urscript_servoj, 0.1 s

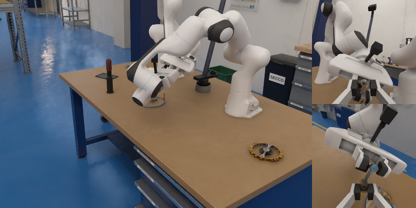R joints 32 9 33 135 -113 48 -56, 372 126 230, 85 30 -43, 43 -87 24, 12. L joints -11 44 25 108 44 131 47, 405 135 262, -85 -31 42, -27 95 15, 20. Camera 1313 1358 713, -52 -76 -40, -83 56 2
servoj([0.5622, 0.1576, 0.5775, 2.3631, -1.9671, 0.8317, -0.9769]) # right
rq_move(218) # right
servoj([-0.1868, 0.7600, 0.4291, 1.8819, 0.7690, 2.2914, 0.8165]) # left
rq_move(190) # left

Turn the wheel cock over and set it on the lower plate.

servoj([0.5634, 0.1508, 0.5796, 2.3682, -1.9620, 0.8311, -0.9772]) # right
rq_move(232) # right
servoj([-0.1868, 0.7663, 0.4277, 1.8732, 0.7676, 2.2939, 0.8188]) # left
rq_move(171) # left
